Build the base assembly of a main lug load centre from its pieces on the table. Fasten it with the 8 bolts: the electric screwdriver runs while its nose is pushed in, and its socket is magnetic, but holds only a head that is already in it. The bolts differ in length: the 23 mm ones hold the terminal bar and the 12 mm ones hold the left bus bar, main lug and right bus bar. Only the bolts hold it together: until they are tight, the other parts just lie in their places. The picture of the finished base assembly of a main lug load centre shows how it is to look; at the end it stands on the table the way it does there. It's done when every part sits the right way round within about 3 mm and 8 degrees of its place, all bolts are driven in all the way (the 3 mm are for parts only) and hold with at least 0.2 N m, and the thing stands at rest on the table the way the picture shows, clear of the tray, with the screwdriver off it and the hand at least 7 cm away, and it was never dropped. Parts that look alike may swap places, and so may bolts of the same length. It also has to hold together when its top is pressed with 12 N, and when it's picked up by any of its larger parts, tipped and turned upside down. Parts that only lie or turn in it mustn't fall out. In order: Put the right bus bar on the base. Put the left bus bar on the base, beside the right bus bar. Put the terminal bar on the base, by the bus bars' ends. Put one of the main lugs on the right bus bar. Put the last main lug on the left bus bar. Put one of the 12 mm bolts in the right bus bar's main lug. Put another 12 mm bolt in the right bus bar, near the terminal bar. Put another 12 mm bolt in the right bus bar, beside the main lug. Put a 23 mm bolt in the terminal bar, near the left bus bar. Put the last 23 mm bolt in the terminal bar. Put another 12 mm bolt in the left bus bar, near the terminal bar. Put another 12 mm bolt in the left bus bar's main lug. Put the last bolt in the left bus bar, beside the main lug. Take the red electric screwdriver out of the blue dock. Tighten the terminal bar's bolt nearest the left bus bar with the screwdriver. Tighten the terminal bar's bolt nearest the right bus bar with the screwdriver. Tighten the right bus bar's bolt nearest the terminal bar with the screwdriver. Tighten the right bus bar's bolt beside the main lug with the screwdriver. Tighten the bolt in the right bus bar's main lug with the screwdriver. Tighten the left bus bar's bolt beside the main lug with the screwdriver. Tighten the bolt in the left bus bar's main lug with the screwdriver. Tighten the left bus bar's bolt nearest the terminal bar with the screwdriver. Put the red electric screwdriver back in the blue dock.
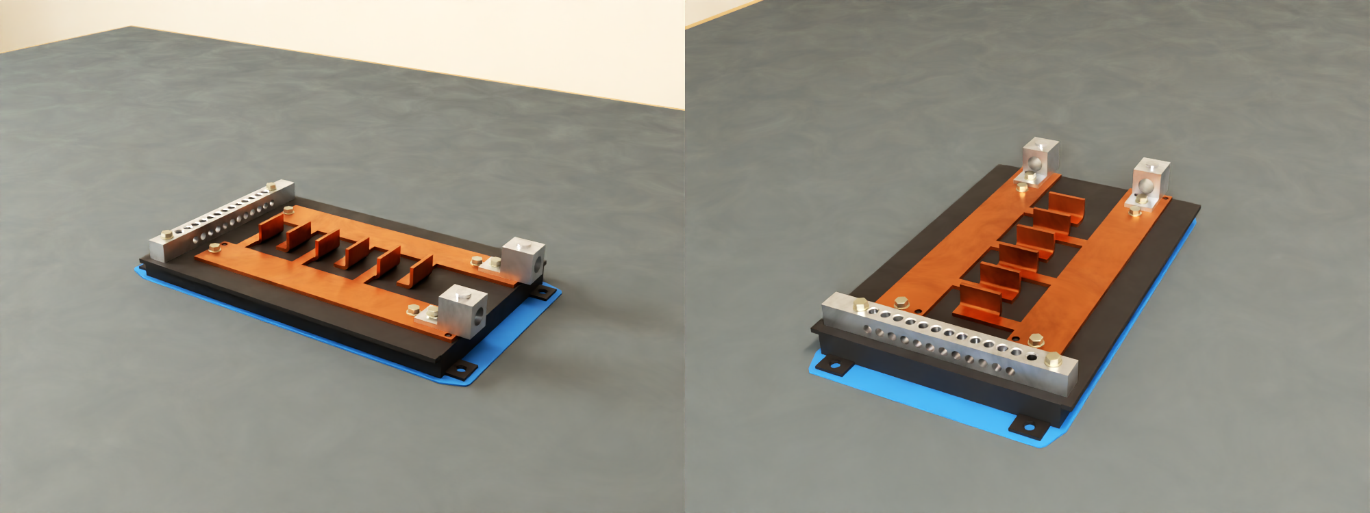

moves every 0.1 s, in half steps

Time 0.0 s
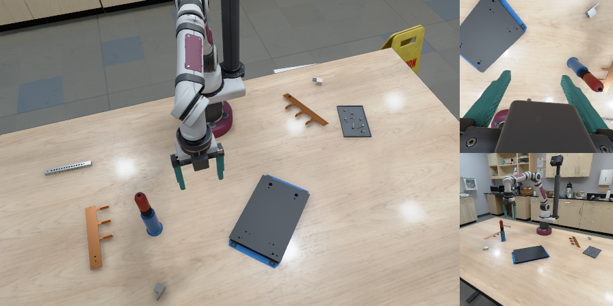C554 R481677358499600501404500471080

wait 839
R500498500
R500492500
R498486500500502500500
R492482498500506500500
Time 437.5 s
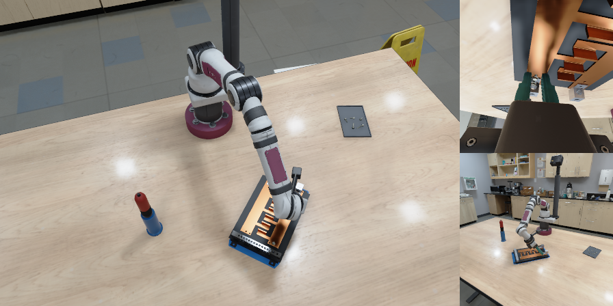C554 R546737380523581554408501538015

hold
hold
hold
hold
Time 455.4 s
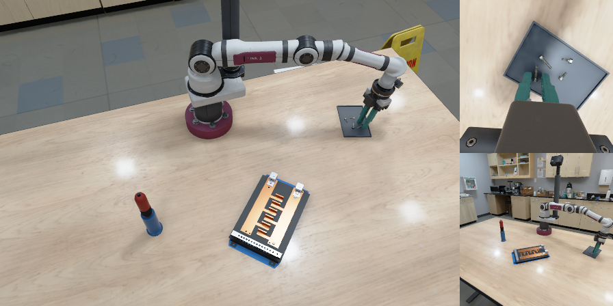C554 R613741455488599494455500589015

R502510499
hold
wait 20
R500502500
R500500500500500500485
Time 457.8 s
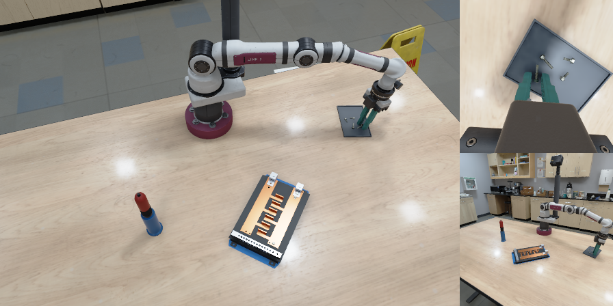C554 R614742455488599494455500589015

hold
hold
hold
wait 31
R500496500
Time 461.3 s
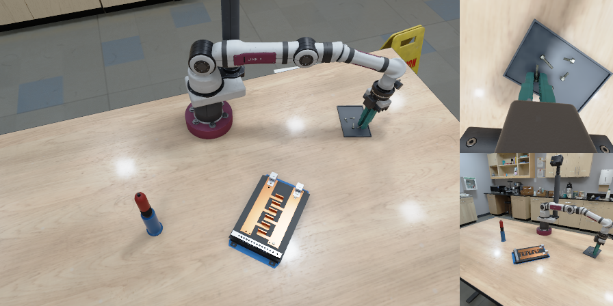C554 R614742455488599494455500589008

R499488496498498500500
R498480485499492498500
R494472474499482498500
R487468451497468497500
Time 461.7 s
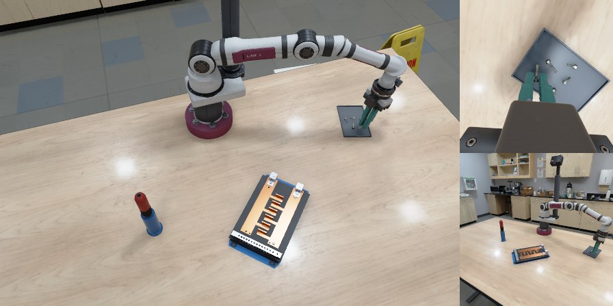C554 R613737450491599492447502584008

R482468432493456494500
R474474415491446494500
R469480403486436497500
R466484399484434500500
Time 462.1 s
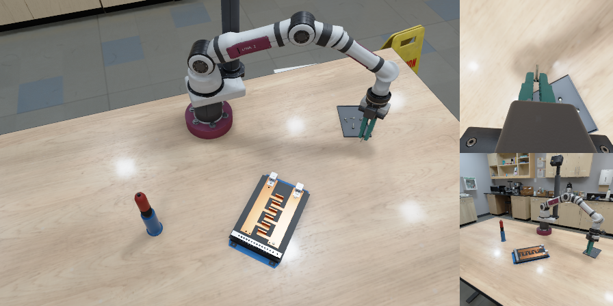C554 R607732431500599483417510554008

R463486402481434503500
R457484402478432507500
R450482403475432510500
R446480410471434515500
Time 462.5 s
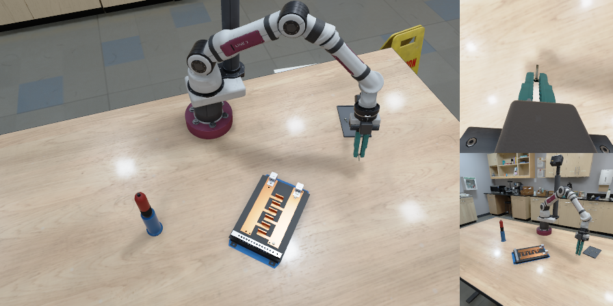C554 R599729413507596472401511512008

R443480415470436519500
R441482415469436525500
R440486413468438529500
R435488414466440535500
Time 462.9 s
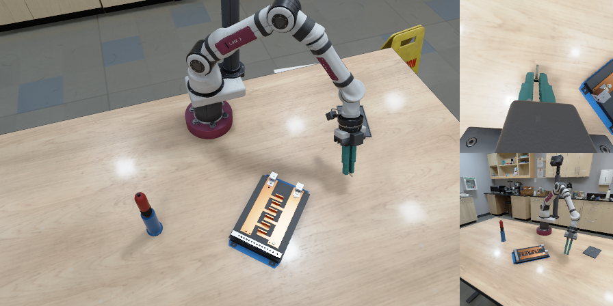C554 R586725394510589456407492464008

R430490416465442541500
R425490421466444545500
R420490424467446549500
R415492427467448556500
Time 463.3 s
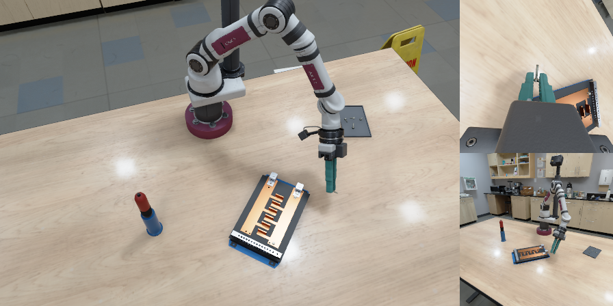C554 R568723376505578437444450434008

R414492431468452560500
R411492434469456564500
R410492440473458567500
R410494446476462570500
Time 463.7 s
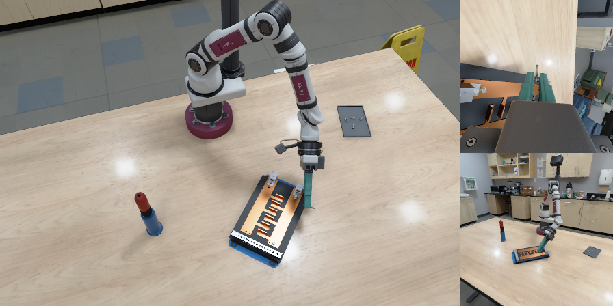C554 R550722363495564423498423436008

R411498453477466575500
R412500457480470578500
R413502462484474579500
R412502465488478580500
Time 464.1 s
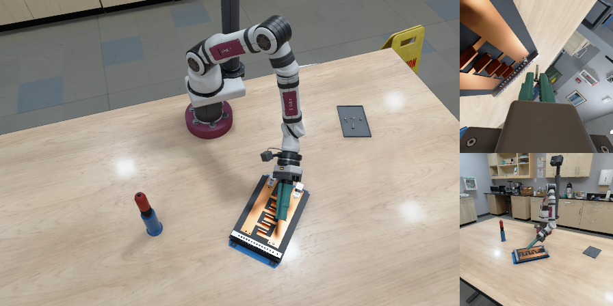C554 R531722354482548414554432451008

R412504472492482582500
R413504476495486583500
R414502480498490580500
R423506485501492570500
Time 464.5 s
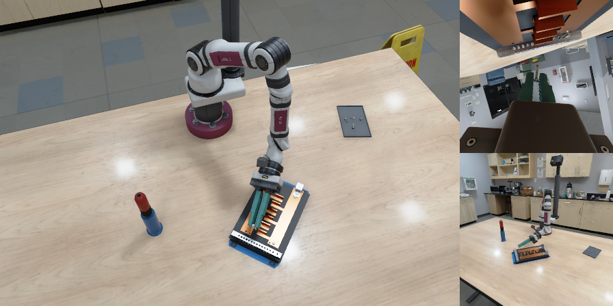C554 R514723350469533411585468459008

R439514489502496558500
R459520492500498541500
R476522496500498525500
R488520499501500513500
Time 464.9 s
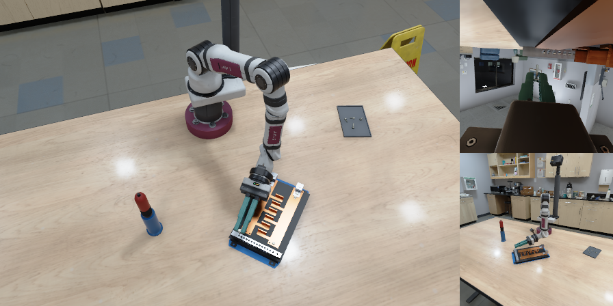C554 R504728348462522410592499461008

R496514499
R500508500
hold
R500500500
hold
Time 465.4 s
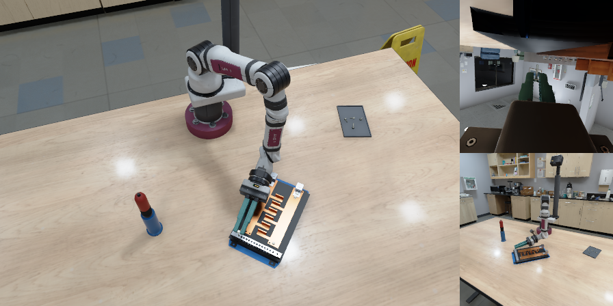C554 R504729348462522410592500461008

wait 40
R500502500
R500506502
R501506502
R502504500
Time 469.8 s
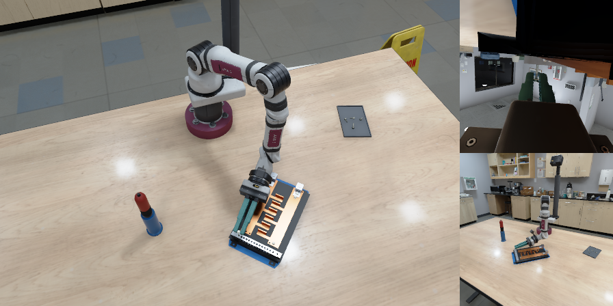C554 R504730348462522410592500461008

R500502498
hold
R500500498
R502500499
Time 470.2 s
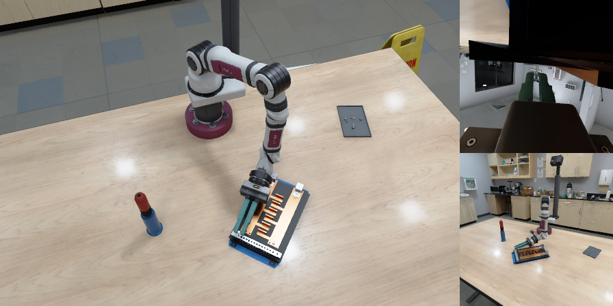C554 R504731348462522410592500461008

R502500500
R501500502
R500502502
R498502501
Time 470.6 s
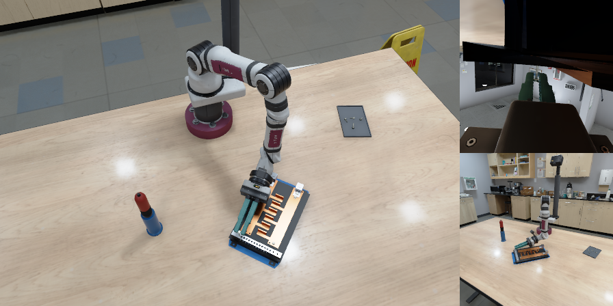C554 R504731348462522410592500461008

hold
R498500500
hold
R499500498
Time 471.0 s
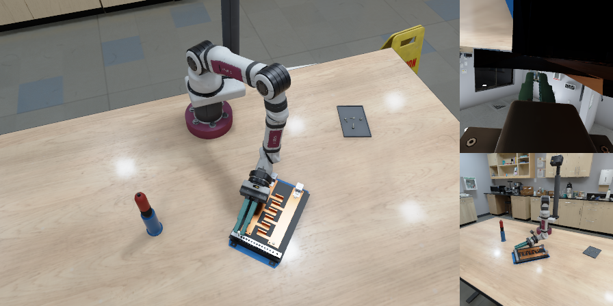C554 R504731348462522410592500461008

R500500498
hold
R502504500
R500506502
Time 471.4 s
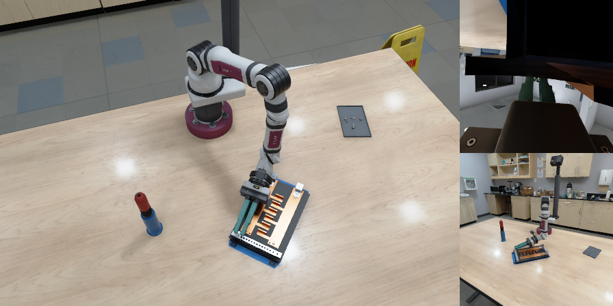C554 R504731348462522410592500461008

R500508502
R502508500
R502508500
R500510500
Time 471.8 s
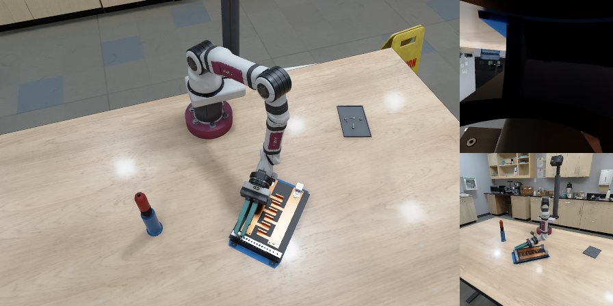C554 R504733348461522410592500460008

hold
R500502500
hold
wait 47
R500502500500500500514
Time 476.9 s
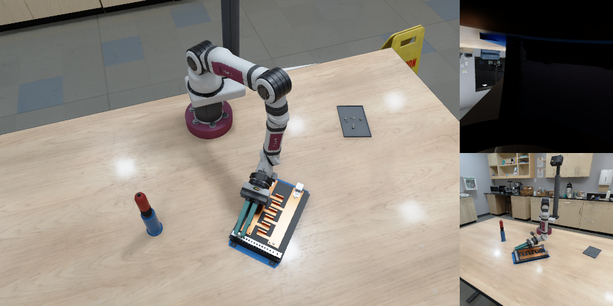C554 R504734348462522410592500461008

R500502500500500500507
hold
hold
hold
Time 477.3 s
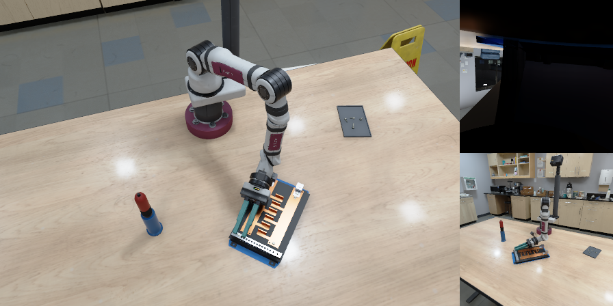C554 R504734348461522410592500460015

hold
hold
hold
hold
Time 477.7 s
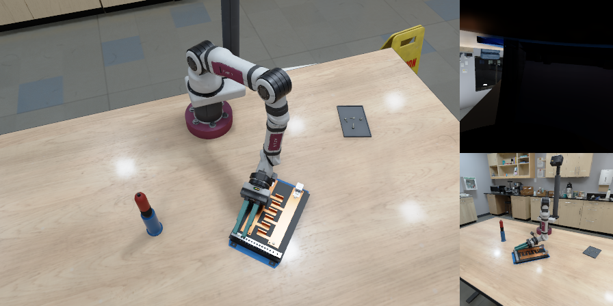C554 R504734348461522410592500461015

hold
hold
hold
hold
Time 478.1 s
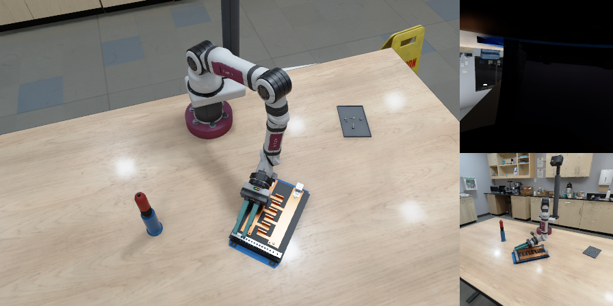C554 R504734348461522410592500461015

hold
hold
hold
hold
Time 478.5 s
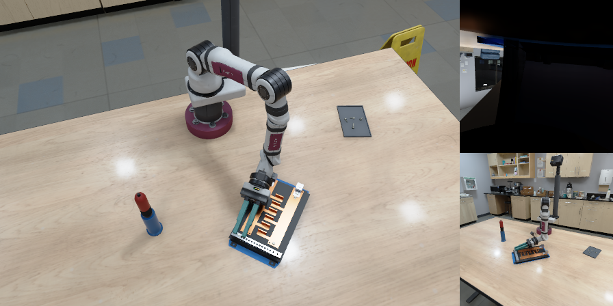C554 R504734348462522410592500461015

hold
hold
hold
hold
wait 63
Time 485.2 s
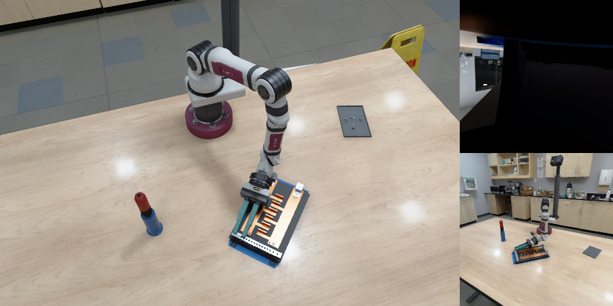C554 R504734348462522410592500461015

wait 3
R501500502
R502498509
R500494515502504500500
R499486522503510505500
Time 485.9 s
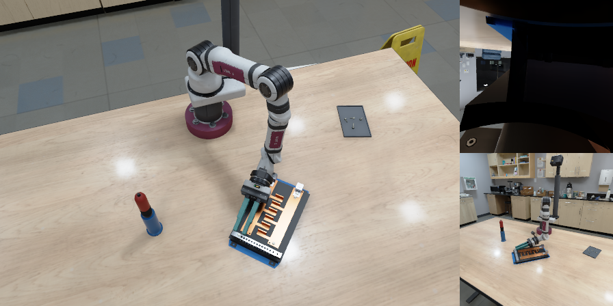C554 R504733350460522411591501459015

R495478530506518510500
R490474539511528513500
R492472548517538513500
R501474554523546508500
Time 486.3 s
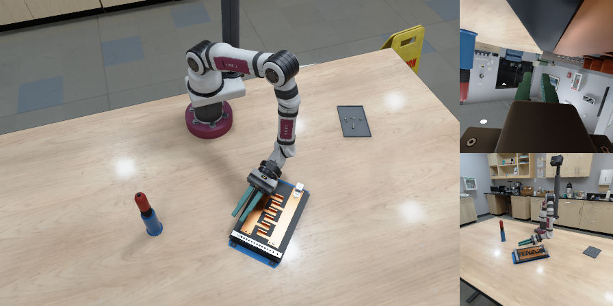C554 R503727359439526425579513440015

R516476560531548500500
R537478565535544490500
R558480566538536481500
R571486563540528473500
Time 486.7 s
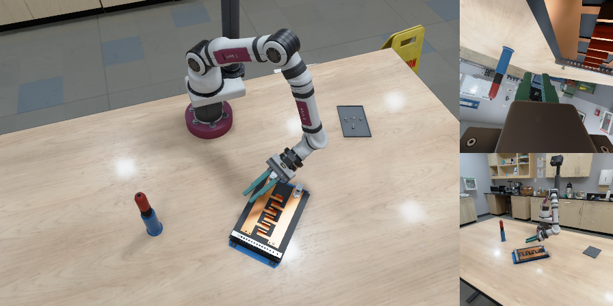C554 R512722373425548454561525425015

R579490561539520469500
R586492561535514468500
R588492561533508467500
R586490559534504465500
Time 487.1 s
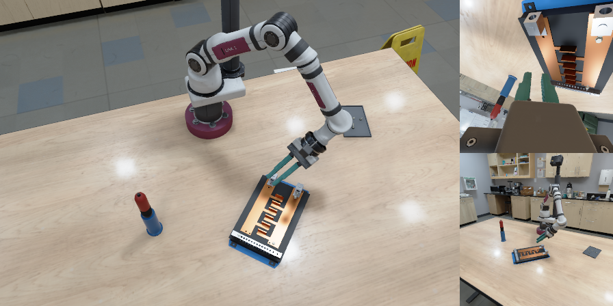C554 R530720386436573476562529427015

R584490558534500465500
R584490560533498467500
R584492560533494469500
R586496561533492469500
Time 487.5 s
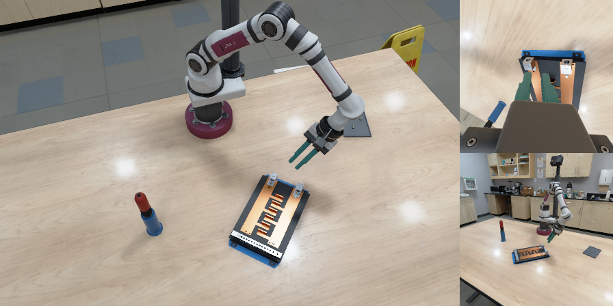C554 R548719399455589493571530436015

R588498561533492469500
R587502563533492469500
R585506565532490471500
R582506566532488471500
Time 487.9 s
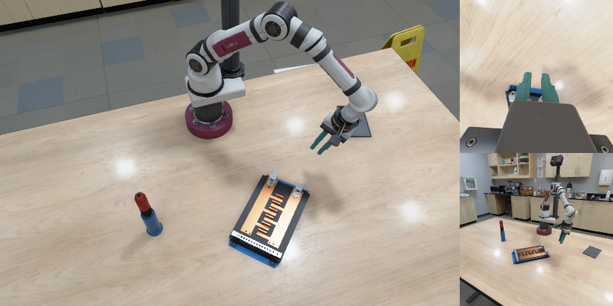C554 R566719413474596512581528449015

R580506568532488471500
R580506568533488469500
R578508567533490469500
R576510567531490469500
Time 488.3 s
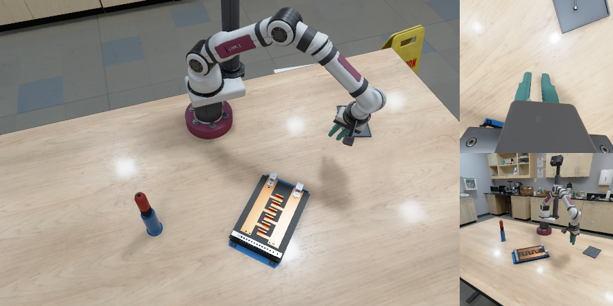C554 R583721428492594533590521462015

R576512569531490469500
R576512569531490469500
R572514566528492470500
R565518560524494471500
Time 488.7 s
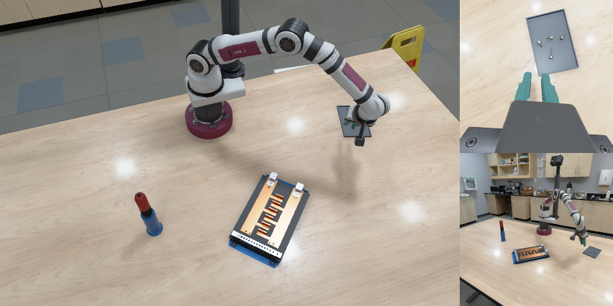C554 R598723443507586551596509472015

R554524549518496476500
R540528539515498483500
R526526527509500488500
R513522514
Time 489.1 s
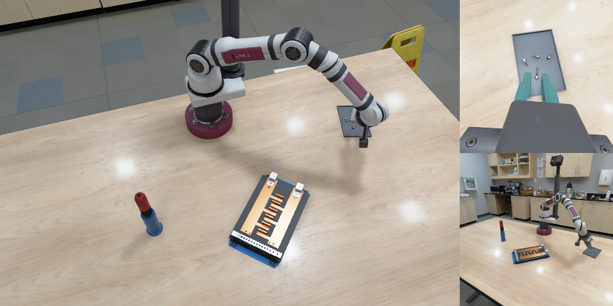C554 R606729450515580559597501474015

R505516505
R501508502500500498500
hold
hold
hold
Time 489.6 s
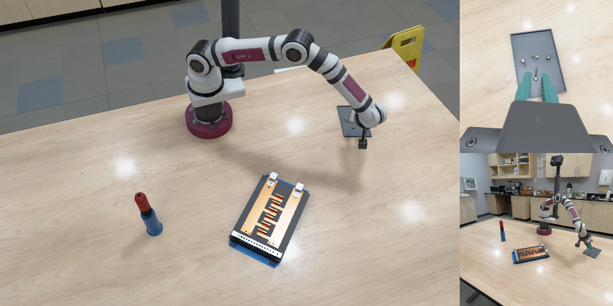C554 R606730451516579559597500474015

hold
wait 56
R501504502
R501510504
R502518507500502500500
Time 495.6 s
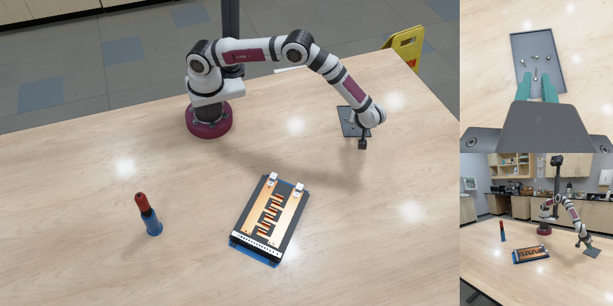C554 R606732451516579559597500474015

R504526509
R503528511
R503526511500502500500
R502526507
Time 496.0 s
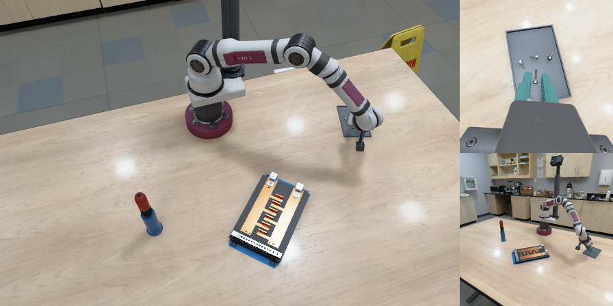C554 R607738453516579559596500473015

R499522504
R500516500
R500512498
hold
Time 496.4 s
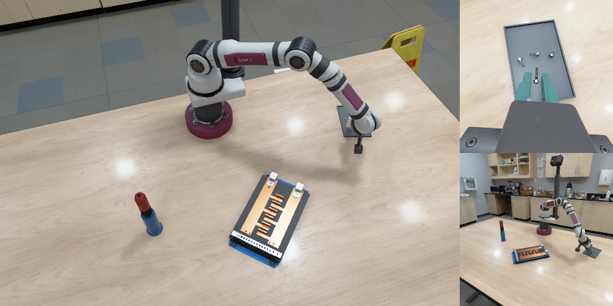C554 R607741454516579559596500473015

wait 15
R500500500
R500500500500500500485
hold
hold
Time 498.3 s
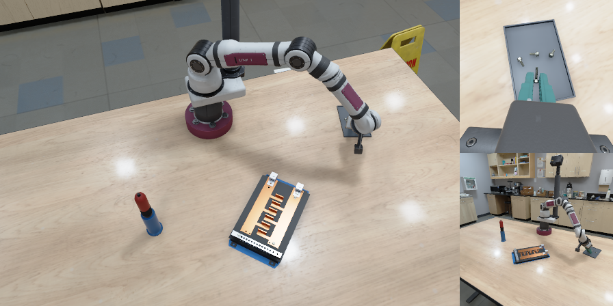C554 R607741454517579559596500473008

hold
R502498500
hold
R500500500
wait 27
R500498500
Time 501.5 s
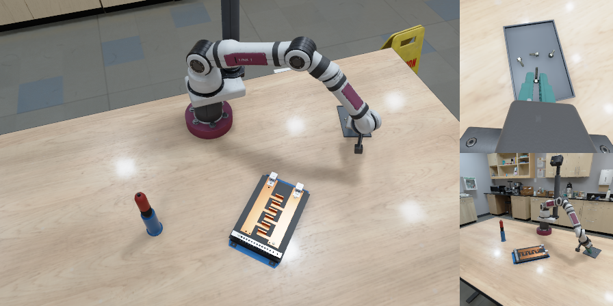C554 R607741454517579559596500473008

R500492500
R501486496498500500500
R499478481494502499500
R497472464490506499500
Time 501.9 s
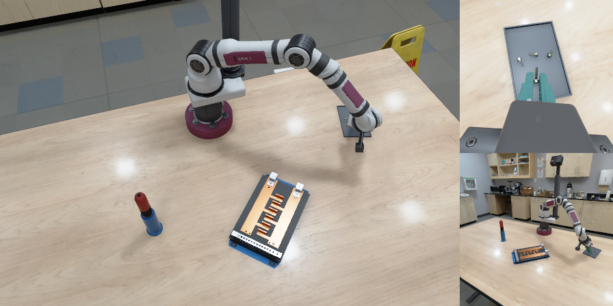C554 R607738452518580557596499472008

R495466445484510500500
R491466428477512500500
R488474410473514501500
R482482399470516503500
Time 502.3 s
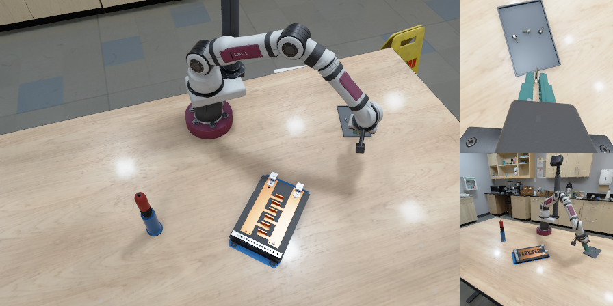C554 R606731437522588542593494464008

R477482395468518504500
R474480397466518506500
R473482396467516508500
R471484396468516511500
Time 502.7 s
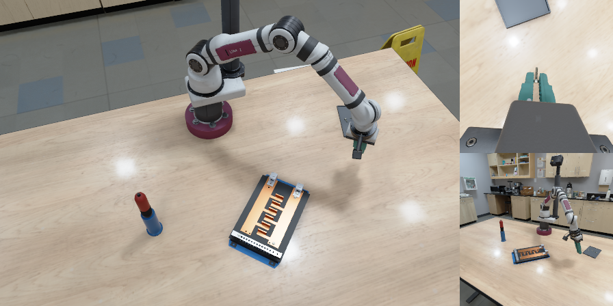C554 R600727414523595519588487455008

R467486395468516513500
R460488397468518513500
R452490403469518515500
R443492407471516517500
